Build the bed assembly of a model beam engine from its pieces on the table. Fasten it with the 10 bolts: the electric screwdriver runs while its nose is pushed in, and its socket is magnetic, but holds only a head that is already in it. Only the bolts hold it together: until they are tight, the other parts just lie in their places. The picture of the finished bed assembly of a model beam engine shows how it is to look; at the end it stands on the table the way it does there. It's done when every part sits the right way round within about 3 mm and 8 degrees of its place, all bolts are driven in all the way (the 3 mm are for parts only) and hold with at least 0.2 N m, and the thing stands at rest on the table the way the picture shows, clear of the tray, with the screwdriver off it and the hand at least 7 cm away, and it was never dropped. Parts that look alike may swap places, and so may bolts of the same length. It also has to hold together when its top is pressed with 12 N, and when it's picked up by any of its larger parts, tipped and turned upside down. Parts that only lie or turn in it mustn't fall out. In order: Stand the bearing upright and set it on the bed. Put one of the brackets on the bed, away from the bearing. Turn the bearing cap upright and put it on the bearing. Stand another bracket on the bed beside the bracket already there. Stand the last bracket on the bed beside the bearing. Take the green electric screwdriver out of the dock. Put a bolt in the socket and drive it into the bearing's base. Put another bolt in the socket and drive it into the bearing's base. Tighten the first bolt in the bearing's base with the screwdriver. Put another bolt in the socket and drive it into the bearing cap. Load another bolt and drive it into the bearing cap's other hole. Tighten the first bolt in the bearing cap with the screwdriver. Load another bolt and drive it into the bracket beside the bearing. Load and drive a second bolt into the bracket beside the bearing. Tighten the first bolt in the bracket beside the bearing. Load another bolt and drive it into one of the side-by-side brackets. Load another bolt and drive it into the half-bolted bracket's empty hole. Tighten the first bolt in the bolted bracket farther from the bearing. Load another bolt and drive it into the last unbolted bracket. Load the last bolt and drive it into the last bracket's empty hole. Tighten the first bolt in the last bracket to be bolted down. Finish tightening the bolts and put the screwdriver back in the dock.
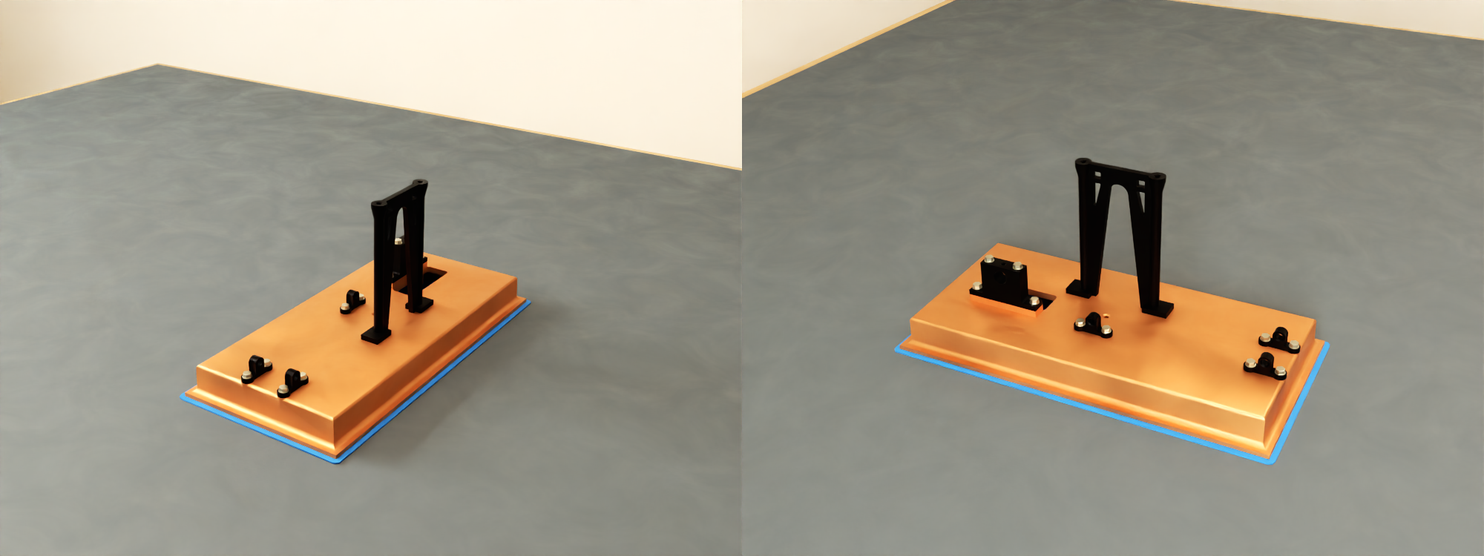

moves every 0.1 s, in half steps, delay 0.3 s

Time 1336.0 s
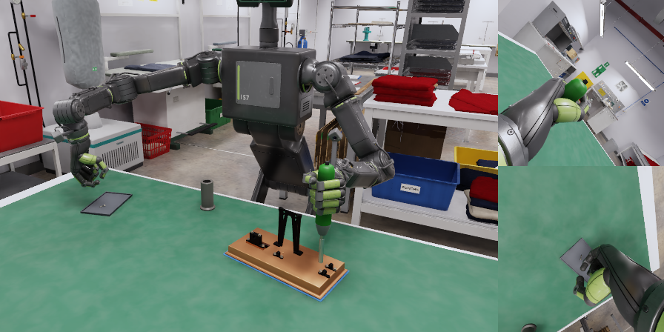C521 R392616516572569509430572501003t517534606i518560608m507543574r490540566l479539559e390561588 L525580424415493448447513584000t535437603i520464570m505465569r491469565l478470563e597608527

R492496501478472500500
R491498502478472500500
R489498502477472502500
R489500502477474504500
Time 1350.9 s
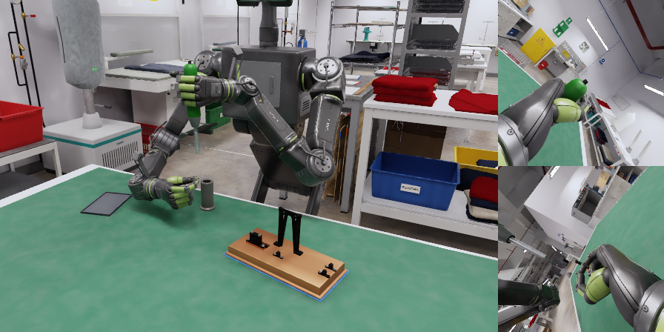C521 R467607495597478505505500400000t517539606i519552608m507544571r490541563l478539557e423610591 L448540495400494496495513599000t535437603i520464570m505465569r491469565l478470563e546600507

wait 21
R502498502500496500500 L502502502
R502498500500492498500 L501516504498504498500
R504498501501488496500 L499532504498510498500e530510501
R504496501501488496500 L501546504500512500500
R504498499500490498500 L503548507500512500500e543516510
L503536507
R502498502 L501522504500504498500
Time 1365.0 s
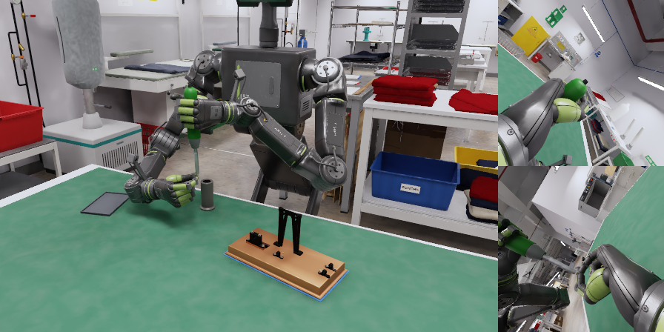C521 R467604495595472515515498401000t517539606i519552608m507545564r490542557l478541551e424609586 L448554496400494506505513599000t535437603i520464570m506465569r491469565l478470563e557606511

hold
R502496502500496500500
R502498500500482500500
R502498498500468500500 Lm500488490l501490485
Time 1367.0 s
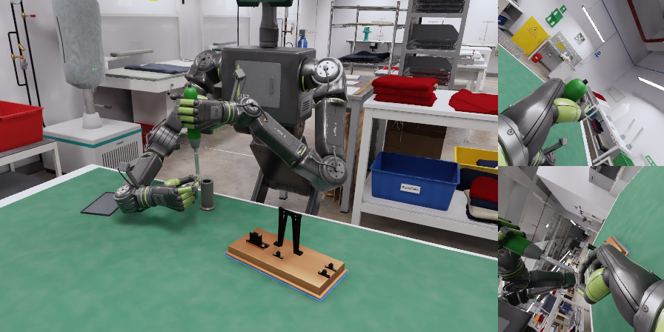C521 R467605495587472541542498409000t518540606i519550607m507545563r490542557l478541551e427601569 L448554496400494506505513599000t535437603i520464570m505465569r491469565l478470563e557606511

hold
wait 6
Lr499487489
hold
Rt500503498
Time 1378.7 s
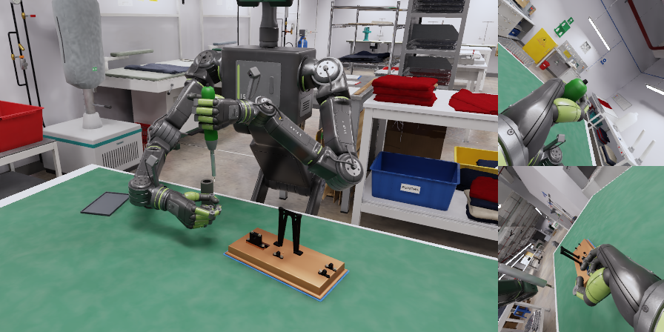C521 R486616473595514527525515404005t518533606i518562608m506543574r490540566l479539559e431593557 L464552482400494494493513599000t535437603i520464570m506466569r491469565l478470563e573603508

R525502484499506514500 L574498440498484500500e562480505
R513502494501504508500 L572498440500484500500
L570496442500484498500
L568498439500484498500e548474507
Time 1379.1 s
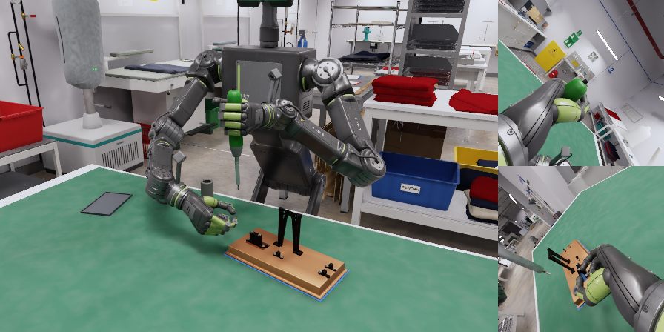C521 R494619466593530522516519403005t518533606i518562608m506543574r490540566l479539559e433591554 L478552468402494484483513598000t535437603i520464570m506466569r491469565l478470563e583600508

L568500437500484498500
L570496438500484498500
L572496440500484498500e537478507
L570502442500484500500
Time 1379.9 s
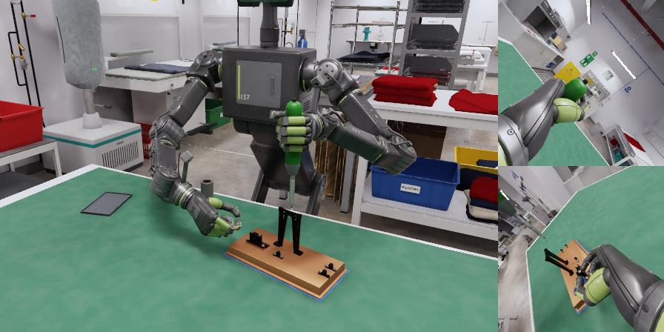C521 R496620465592534520514520403005t518533606i518562608m506543574r490540566l479539559e433590553 L510553439408494461461512591000t535437603i520464570m506465569r491469565l478470563e604592513

L543572465500490500500e475552538
L536574472500492500500
L526570478500492498500
L515556486
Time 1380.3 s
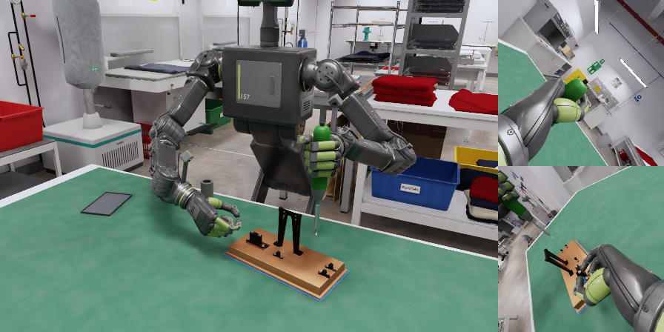C521 R496620465592534520514520403005t518533606i518562608m506543574r490540566l479539559e433590553 L524566425413494451451513586000t535437603i520464570m505465569r491469565l478470563e603599521

L505540497
L500520502
Lr498488489
hold
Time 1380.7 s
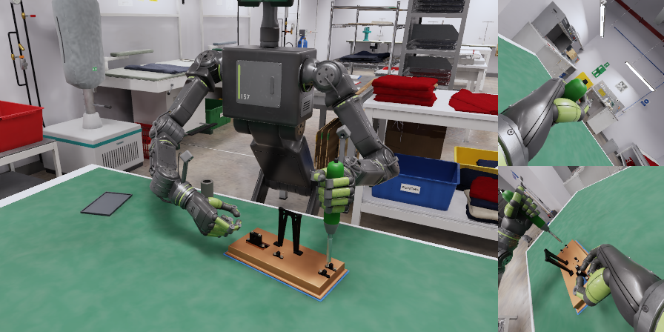C521 R496620465592534520514520403005t518533606i518562608m506543574r490540566l479539559e433590553 L529580420415493448447513584000t535437603i520464570m505465569r491469565l478470563e597607528

Lm500488490
hold
hold
hold
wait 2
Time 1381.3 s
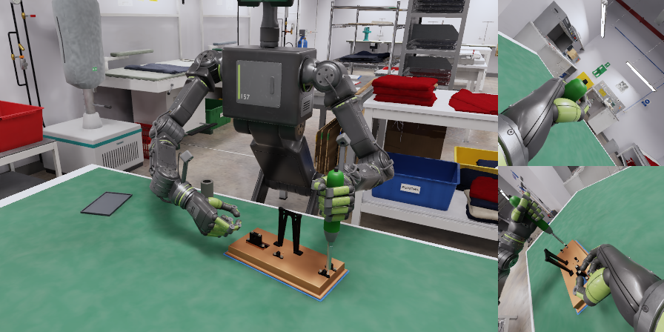C521 R496620465592534520514520403005t518533606i518562608m506543574r490540566l479539559e433590553 L529582420415493448447513584000t535437603i520464570m505465569r491469565l478470563e596608528

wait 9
Lr499487489
hold
hold
hold
hold
hold
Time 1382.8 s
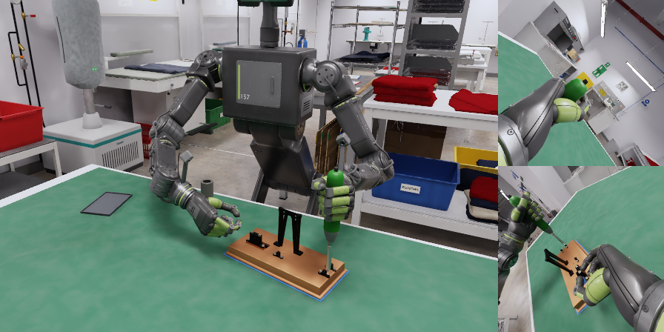C521 R496620465592534520514520403005t518533606i518562608m506543574r490540566l479539559e433590553 L529582420415493448447513584000t535437603i520464570m505465569r491469565l478470563e596608528

hold
hold
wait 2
L499496504
L499498504
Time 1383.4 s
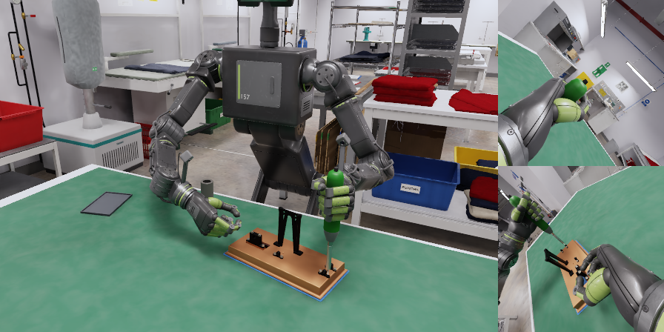C521 R496620465592534520514520403005t518533606i518562608m506543574r490540566l479539559e433590553 L529582420415493448447513584000t535437603i520464570m505465569r491469565l478470563e596608528

L499500504
L499502504
L500502502
L500500502
hold
Ll500491485
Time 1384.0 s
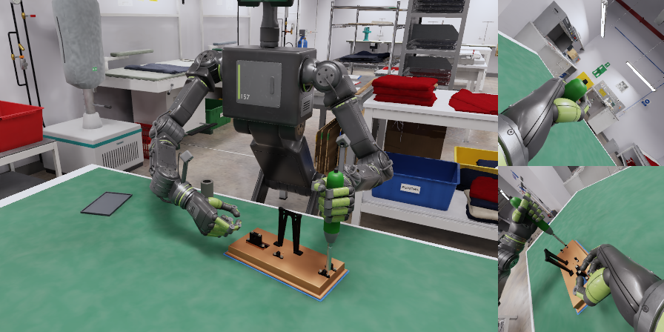C521 R496620465592534520514520403005t518533606i518562608m506543574r490540566l479539559e433590553 L530583421415493448447513584000t535437603i520464570m505465569r491469565l478470563e596609529

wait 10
Lr498487489
hold
hold
hold
hold
hold
hold
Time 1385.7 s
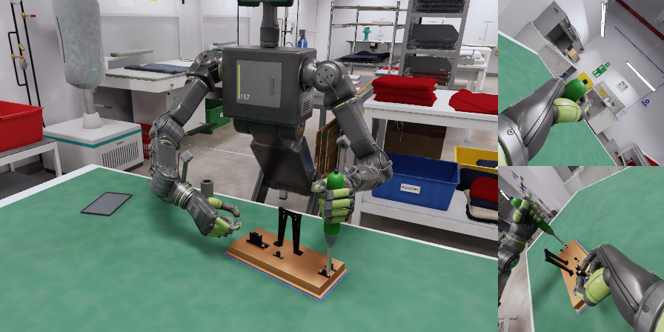C521 R496620465592534520514520403005t518533606i518562608m506543574r490540566l479539559e433590553 L530584421415493448447513584000t535437603i520464570m505465569r491469565l478470563e595609529

L499498504
L500502502l501490485
L500504502
hold
L500498502
L500498502
L500500502
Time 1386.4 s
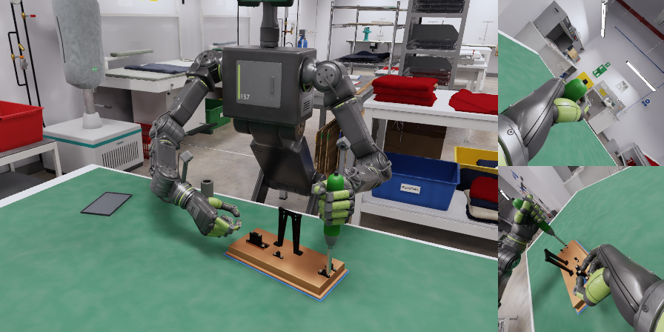C521 R496620465592534520514520403005t518533606i518562608m506543574r490540566l479539559e433590553 L530585420415493448447513584000t535437603i520464570m506465569r491469565l479470563e595609529

L500500502
hold
Ll500491485
hold
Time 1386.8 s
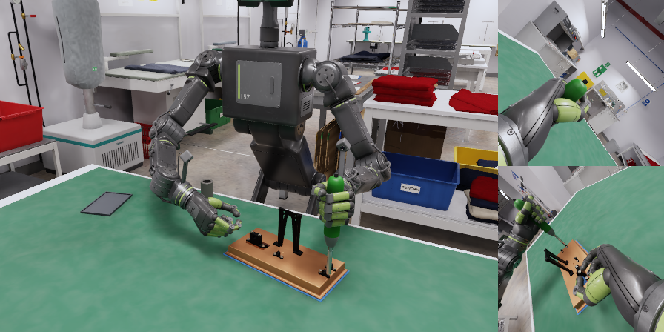C521 R496620465592534520514520403005t518533606i518562608m506543574r490540566l479539559e433590553 L530585420415493448447513584000t535437603i520464570m506465569r491469565l479470563e594610530

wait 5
L496500501
L494502501
L496504501
hold
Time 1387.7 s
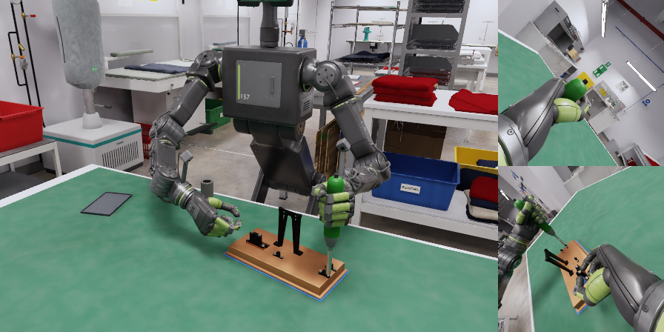C521 R496620465592534520514520403005t518533606i518562608m506543574r490540566l479539559e434590553 L529586420415494447447513584000t535437603i520464570m506465569r491469565l478470563e594610529

L498504502r499487489
L498504502i500492486
hold
L500504502
hold
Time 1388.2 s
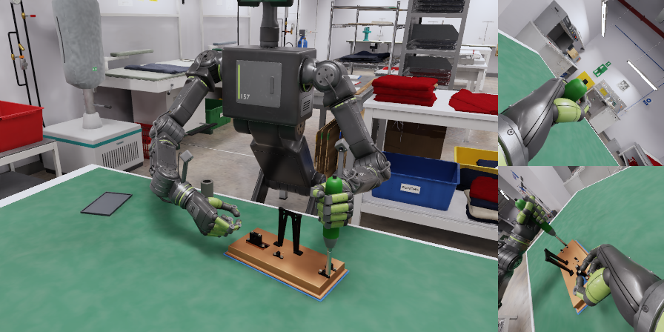C521 R496620465592534520514520403005t518533606i518562608m506543574r490540566l479539559e434590553 L529586420415495447447513584000t535437603i520464570m506465569r491469565l478470563e594610529

L500504502
hold
Li501492486
hold
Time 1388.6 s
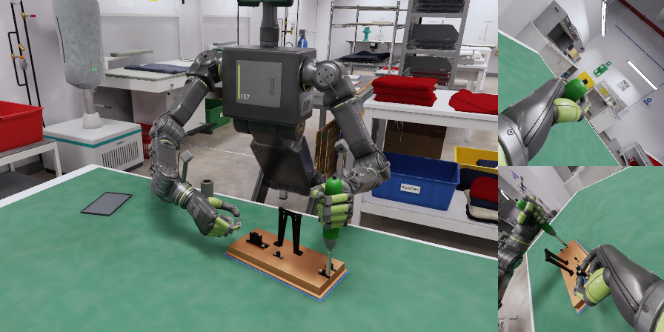C521 R496620465592534520514520403005t518533606i518562608m506543574r490540566l479539559e434590553 L529586420415495447447513584000t535437603i519464570m506465569r491469565l478470563e594610529

hold
hold
hold
hold
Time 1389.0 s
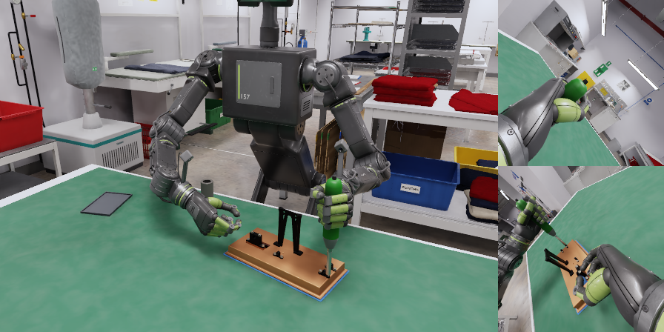C521 R496620465592534520514520403005t518533606i518562608m506543574r490540566l479539559e434590553 L529587420415495447447513584000t535437603i520464570m506465569r491469565l478470563e594609529

hold
Lr498487489
hold
L499504504
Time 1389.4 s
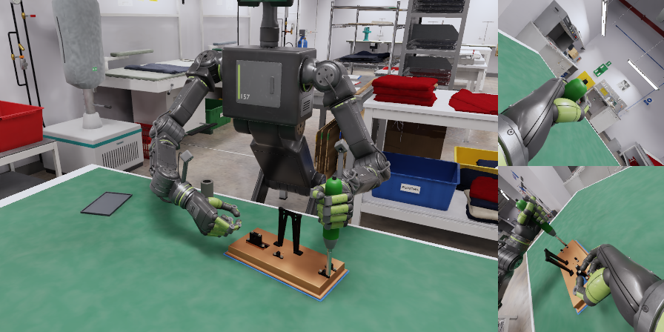C521 R496620465592534520514520403005t518533606i518562608m506543574r490540566l479539559e434590553 L529587420415495447447513584000t535437603i520464570m506465569r491469565l478470563e594610529

hold
L498502502
hold
L500502502
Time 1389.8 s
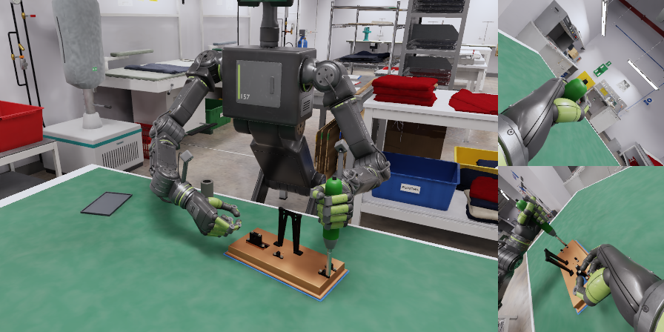C521 R496620465592534520514520403005t518533606i518562608m506543574r490540566l479539559e434590553 L529587420415495447447513584000t535437603i520464570m506465569r491469565l478470563e594610529

hold
L500504502
hold
hold
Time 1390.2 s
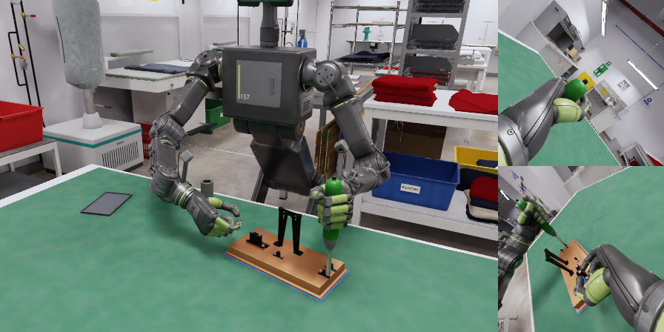C521 R496620465592534520514520403005t518533606i518562608m506543574r490540566l479539559e434590553 L529587420415495447447513584000t535437603i520464570m506465569r491469565l478470563e594610529

hold
hold
L498504500
hold
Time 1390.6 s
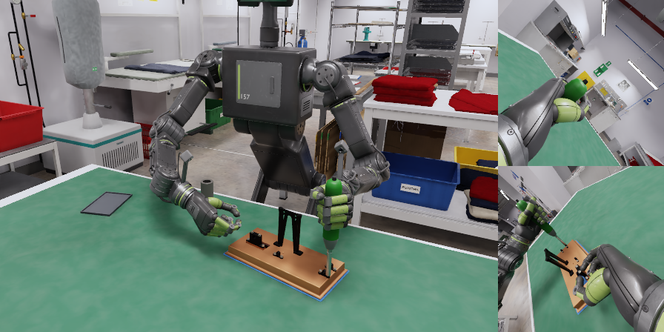C521 R496620465592534520514520403005t518533606i518562608m506543574r490540566l479539559e434590553 L529587420415495447447513584000t535437603i520464570m506465569r491469565l478470563e594610529

hold
L500502502
hold
hold
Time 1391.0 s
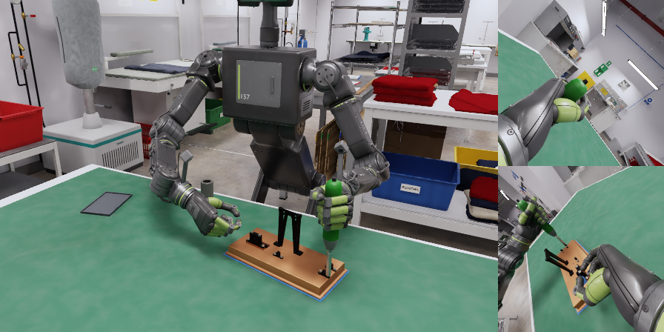C521 R496620465592534520514520403005t518533606i518562608m506543574r490540566l479539559e434590553 L529587420415495447447513584000t535437603i520464570m506465569r491469565l478470563e594610529

L497504504
hold
hold
hold
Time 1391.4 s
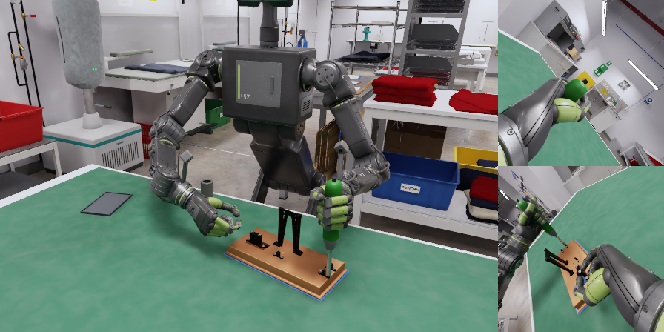C521 R496620465592534520514520403005t518533606i518562608m506543574r490540566l479539559e434590553 L529587420415495447447513584000t535437603i520464570m506465569r491469565l478470563e593610529

hold
hold
L500504502
hold
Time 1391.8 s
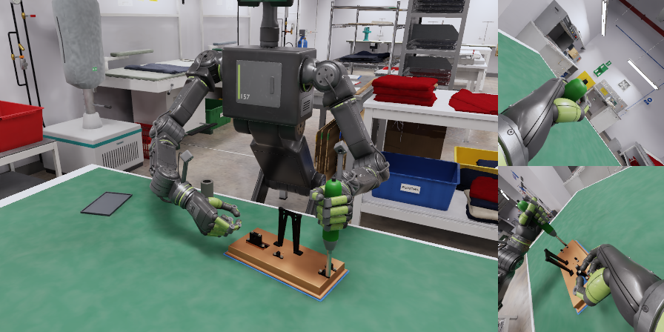C521 R496620465592534520514520403005t518533606i518562608m506543574r490540566l479539559e434590553 L529588420415495447447513584000t535437603i520464570m506465569r491469565l478470563e593610529

hold
Lm499488490
Li501493486
hold
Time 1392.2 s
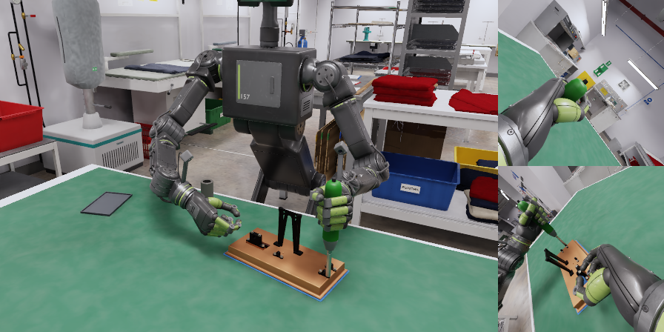C521 R496620465592534520514520403005t518533606i518562608m506543574r490540566l479539559e434590553 L529588420415495447447513584000t535437603i520464570m506465569r491469565l478470563e593610529

hold
hold
hold
hold
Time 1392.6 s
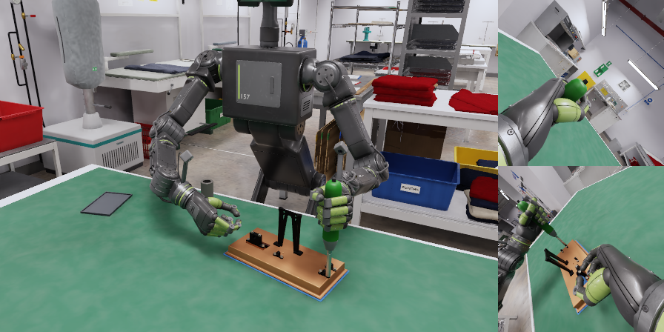C521 R496620465592534520514520403005t518533606i518562608m506543574r490540566l479539559e434590553 L529588420415495447447513584000t535437603i520464570m505465569r491469565l478470563e593610529

hold
Lm500489489
hold
hold
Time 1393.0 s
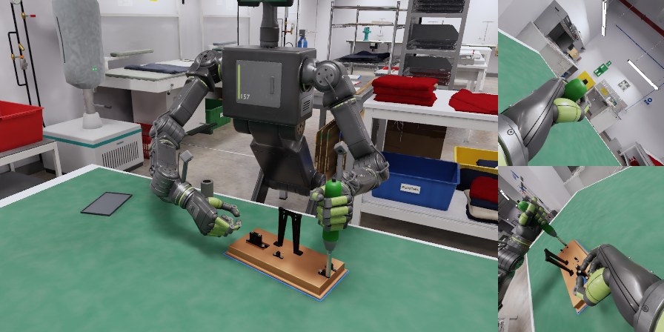C521 R496620465592534520514520403005t518533606i518562608m506543574r490540566l479539559e434590553 L529588420415495447447513584000t535437603i520464570m505465569r491469565l478470563e593610529

hold
hold
hold
hold
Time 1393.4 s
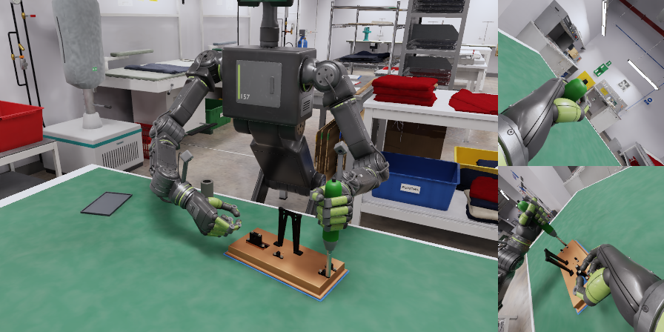C521 R496620465592534520514520403005t518533606i518562608m506543574r490540566l479539559e434590553 L529588420415495447447513584000t535437603i520464570m505465569r491469565l478470563e593610529

L500502502l500490485
L500498502
hold
L500498502m500488490
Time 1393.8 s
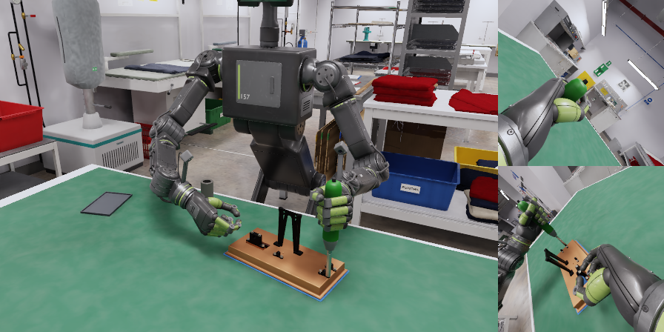C521 R496620465592534520514520403005t518533606i518562608m506543574r490540566l479539559e434590553 L529588420415495447447513584000t535437603i520464570m505466569r491469565l478470563e593610529

hold
hold
L499502504
L497504504m499488490
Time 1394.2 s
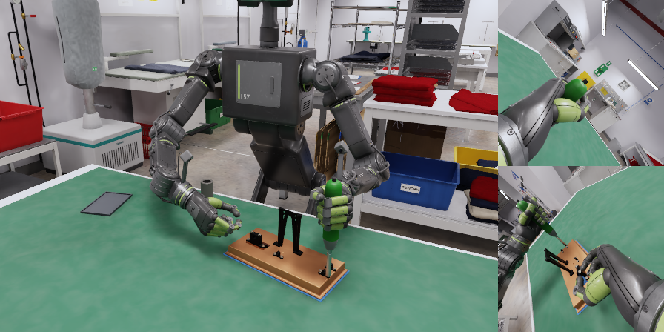C521 R496620465592534520514520403005t518533606i518562608m506543574r490540566l479539559e434590553 L529587420415495447447512584000t535437603i520464570m506465569r491469565l478470563e594610529

L498506502
hold
L498504502
hold
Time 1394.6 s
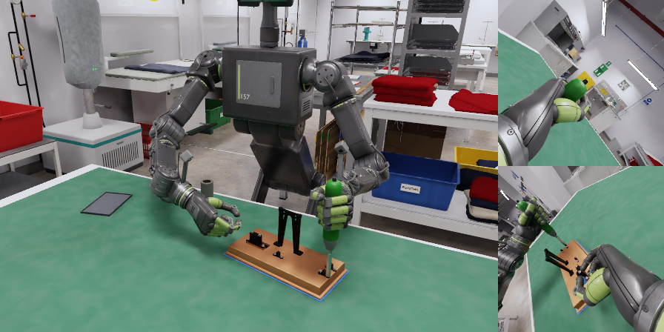C521 R496620465592534520514520403005t518533606i518562608m506543574r490540566l479539559e434590553 L529588420415495447447513584000t535437603i520464570m506465569r491469565l478470563e593610530

hold
hold
hold
hold
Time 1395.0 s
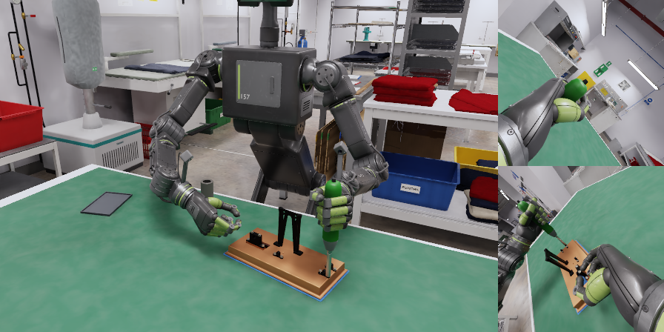C521 R496620465592534520514520403005t518533606i518562608m506543574r490540566l479539559e434590553 L529588420415495447447513584000t535437603i520464570m505465569r491469565l478470563e593610530

hold
Lr499488489
hold
L500500502
